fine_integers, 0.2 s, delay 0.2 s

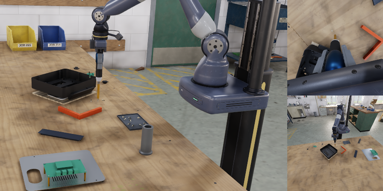R 484 -251 174, 0 0 -100, 23 97 0, 34. Base. Camera 1024 1420 664, -39 -86 -33, -92 39 8
48448,-25124,17355,-3579,-31167,-31,3402,0,0,0

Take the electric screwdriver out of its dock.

48501,-25190,17158,-3541,-31169,-31,20,1,9,0
